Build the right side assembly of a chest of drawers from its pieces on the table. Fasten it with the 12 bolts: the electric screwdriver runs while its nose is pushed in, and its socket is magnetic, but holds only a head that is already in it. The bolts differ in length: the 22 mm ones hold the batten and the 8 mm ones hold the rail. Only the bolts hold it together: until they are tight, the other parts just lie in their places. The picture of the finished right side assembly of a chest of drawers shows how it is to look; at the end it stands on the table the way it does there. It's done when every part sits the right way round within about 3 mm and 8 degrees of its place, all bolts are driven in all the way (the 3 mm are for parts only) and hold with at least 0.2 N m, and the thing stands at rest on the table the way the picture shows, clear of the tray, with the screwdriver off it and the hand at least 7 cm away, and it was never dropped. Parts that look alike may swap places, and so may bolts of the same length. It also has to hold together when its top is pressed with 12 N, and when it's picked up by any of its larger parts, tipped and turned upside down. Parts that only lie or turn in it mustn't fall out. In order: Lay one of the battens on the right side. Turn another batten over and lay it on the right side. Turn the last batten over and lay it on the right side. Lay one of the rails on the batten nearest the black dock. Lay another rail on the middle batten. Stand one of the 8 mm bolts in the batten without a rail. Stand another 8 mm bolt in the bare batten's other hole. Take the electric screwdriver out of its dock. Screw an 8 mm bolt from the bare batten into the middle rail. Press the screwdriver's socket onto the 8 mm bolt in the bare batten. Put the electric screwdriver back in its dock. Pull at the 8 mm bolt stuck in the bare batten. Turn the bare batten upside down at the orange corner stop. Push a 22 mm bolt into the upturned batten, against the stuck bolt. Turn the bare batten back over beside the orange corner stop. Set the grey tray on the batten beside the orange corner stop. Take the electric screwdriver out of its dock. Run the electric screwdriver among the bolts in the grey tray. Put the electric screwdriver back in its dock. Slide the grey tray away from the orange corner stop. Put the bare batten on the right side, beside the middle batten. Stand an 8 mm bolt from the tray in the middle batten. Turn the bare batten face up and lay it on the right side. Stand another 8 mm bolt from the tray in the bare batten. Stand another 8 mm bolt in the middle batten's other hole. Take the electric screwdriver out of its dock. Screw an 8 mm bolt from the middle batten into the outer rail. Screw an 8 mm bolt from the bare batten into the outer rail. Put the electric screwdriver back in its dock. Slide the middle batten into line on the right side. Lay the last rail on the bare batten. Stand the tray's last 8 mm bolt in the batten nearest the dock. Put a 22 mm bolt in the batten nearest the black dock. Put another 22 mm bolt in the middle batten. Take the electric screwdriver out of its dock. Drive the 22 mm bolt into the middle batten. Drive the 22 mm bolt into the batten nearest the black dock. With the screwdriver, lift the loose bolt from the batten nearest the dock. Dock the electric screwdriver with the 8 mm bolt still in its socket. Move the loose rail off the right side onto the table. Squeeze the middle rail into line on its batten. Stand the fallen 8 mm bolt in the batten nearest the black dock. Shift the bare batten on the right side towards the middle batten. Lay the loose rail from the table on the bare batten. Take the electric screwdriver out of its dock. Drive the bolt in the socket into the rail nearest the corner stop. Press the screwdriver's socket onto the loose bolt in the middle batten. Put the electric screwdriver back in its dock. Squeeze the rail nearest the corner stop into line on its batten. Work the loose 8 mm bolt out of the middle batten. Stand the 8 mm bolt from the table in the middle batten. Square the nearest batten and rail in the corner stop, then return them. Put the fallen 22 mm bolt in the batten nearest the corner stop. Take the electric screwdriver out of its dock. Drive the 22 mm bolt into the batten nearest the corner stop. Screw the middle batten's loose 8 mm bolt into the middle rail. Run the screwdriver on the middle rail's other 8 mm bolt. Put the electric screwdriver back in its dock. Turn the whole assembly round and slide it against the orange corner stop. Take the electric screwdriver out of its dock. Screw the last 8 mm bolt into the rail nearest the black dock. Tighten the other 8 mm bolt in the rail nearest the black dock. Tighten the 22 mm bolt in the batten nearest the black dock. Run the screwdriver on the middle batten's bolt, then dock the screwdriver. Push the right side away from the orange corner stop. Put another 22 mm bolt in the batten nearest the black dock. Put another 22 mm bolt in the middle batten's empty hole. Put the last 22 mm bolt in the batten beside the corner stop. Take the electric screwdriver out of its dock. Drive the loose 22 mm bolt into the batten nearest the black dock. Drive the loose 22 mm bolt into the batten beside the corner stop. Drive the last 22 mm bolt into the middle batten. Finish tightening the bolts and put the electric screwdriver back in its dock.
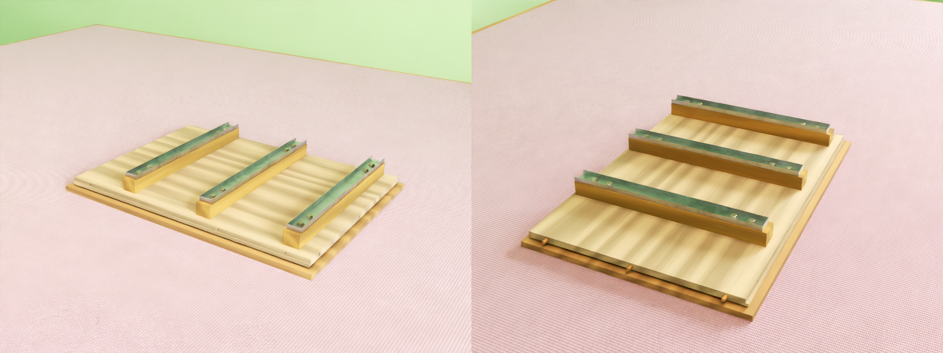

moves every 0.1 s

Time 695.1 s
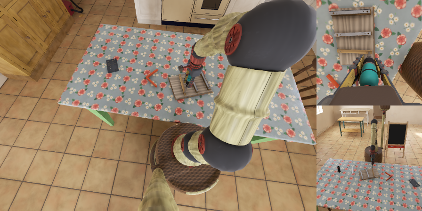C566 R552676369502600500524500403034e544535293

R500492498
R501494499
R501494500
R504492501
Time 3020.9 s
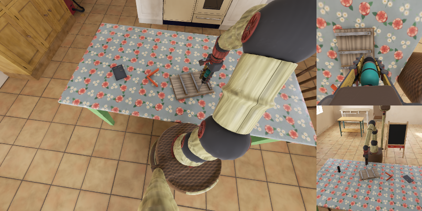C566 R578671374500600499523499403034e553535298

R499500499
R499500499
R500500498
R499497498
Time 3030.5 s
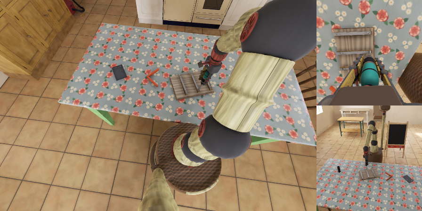C566 R578675374500600500523500403034e553537300

hold
hold
hold
hold
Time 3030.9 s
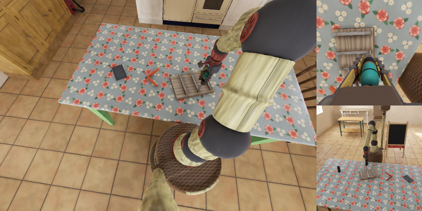C566 R578675374500600500523500403034e553537300

R499501497499497500500
R500499497499494500500
R500489497500494500500
R500475497
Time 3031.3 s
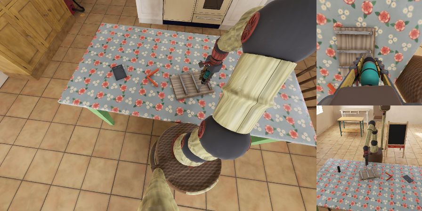C566 R578672374500600500529500404034e553536298

R501471498499499500500
R503478500
R504490500
R502496500
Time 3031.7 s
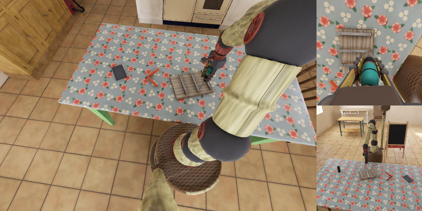C566 R580665374500600499530499404034e552534295

R500497499
hold
hold
hold
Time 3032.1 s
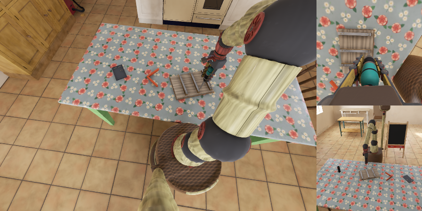C566 R580665374500600499530499404034e552534295

hold
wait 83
R504498500
R509498501501501500500
R518498503501502500500
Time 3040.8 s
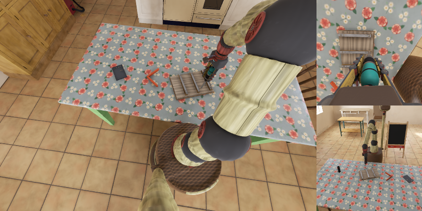C566 R582665375500600500529500404034e553534296

R528498505500502500500
R537500507500503500500
R541502509500503499500
R536503507500503499500
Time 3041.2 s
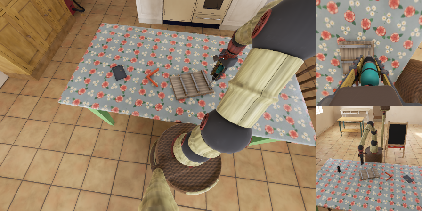C566 R598667378499600499525499403034e559537301

R527504504
R516504502501501499500
R508503500
R502501500
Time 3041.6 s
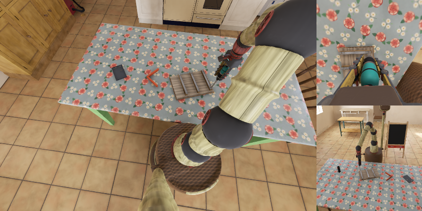C566 R604670379500600499523500403034e563539305

R500500499500500499500
hold
R499498499
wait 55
R499497499
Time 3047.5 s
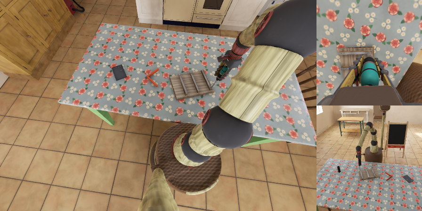C566 R604670380500600499523499403034e564540305

R498497499
R497497500
R497498500
R496498500
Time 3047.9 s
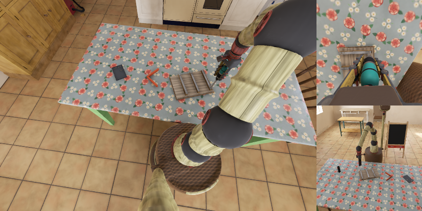C566 R604670380500600499523499403034e563540305

R496498499
R497498499
R498498499
hold
R499497499
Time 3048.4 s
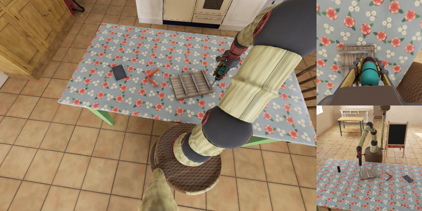C566 R602671380500600499523499403034e563540306

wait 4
R500498499
R500499498
R499500498
hold
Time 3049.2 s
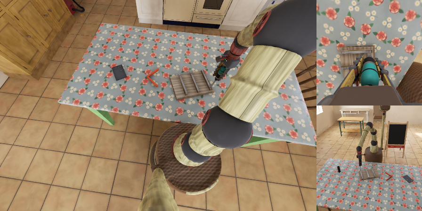C566 R603671380500600499523499403034e563540306

R499499499
R499499499
R499500499
hold
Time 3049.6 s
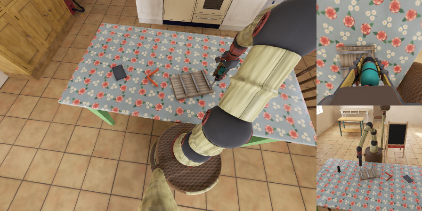C566 R602672380500600499523499403034e563540306

R499499499
R499498499
hold
hold
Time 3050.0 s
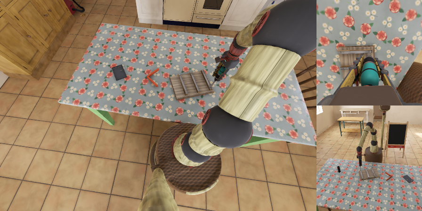C566 R602672380501600499523499403034e563540307

R500497499
hold
hold
hold
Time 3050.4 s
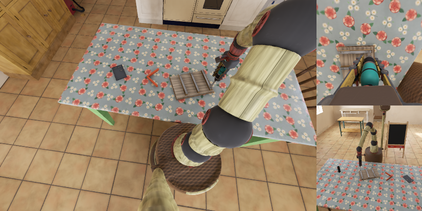C566 R602672380500600499523499403034e563540306

hold
hold
hold
hold
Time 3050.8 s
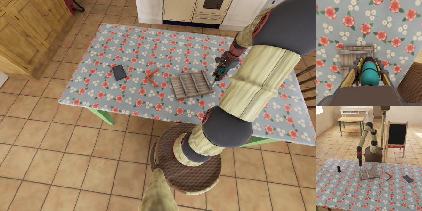C566 R602672380500600499523499403034e563540306

hold
hold
hold
hold
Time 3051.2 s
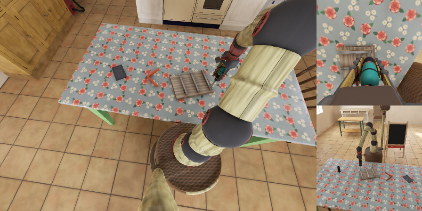C566 R602672380500600499523499403034e563540306

hold
hold
hold
hold
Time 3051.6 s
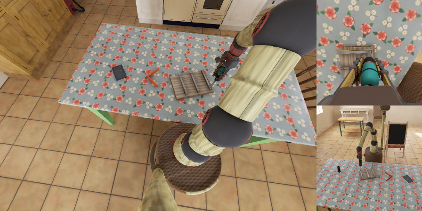C566 R602672380500600499523499403034e563540306

hold
hold
hold
hold
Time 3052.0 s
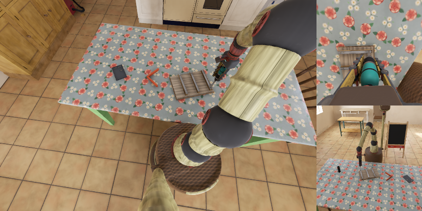C566 R602672380500600499523499403034e563540306

hold
hold
hold
R499498499
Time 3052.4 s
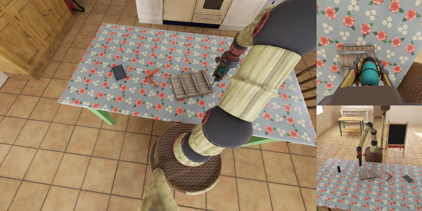C566 R602672380500600499523499403034e563540306

R499500498
R499502497
R499503497
hold
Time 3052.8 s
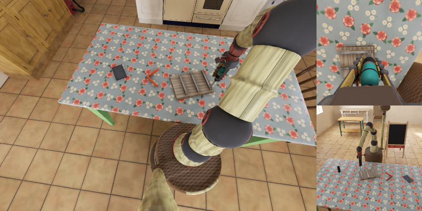C566 R602673380501600499523499403034e564540307

R499502498
R499503498
hold
hold
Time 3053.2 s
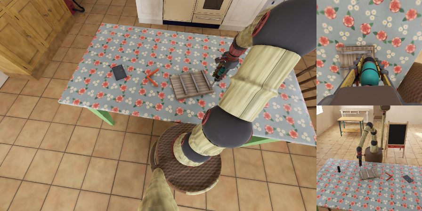C566 R603673380501600499523499403034e564540307

R499502498
hold
R499503498
hold
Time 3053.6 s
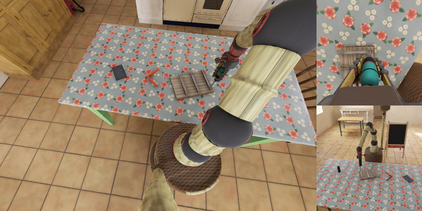C566 R603673380501600499523499403034e564541307

hold
hold
hold
hold
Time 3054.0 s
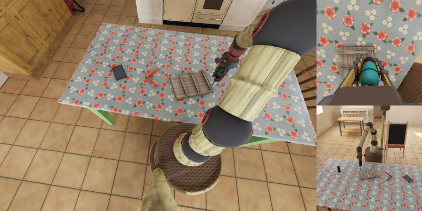C566 R603673380501600499523499403034e564541307

R499503498
hold
hold
hold
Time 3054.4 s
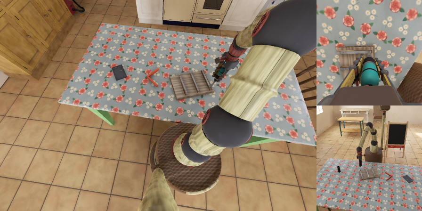C566 R603674380501600499523499403034e564541307

hold
hold
R499503498
hold
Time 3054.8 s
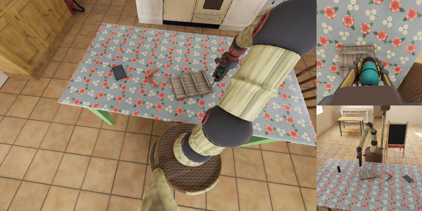C566 R603674380501600499523499403034e564541307

hold
hold
hold
hold
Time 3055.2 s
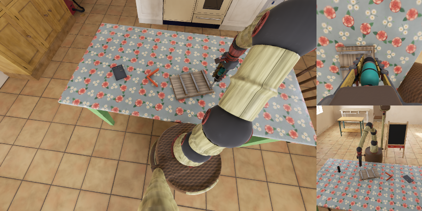C566 R603674380501600499523499403034e564541307

R499503498
hold
hold
hold
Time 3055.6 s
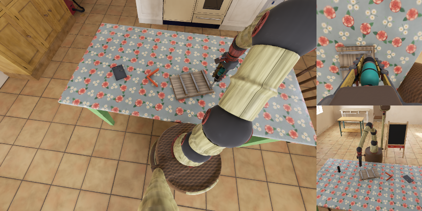C566 R603674380501600499523499403034e564541308

hold
hold
R499503498
hold
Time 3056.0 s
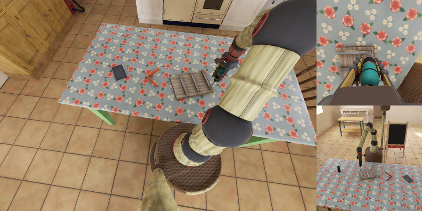C566 R603674380501600499523499403034e564541308

hold
hold
hold
R499503498
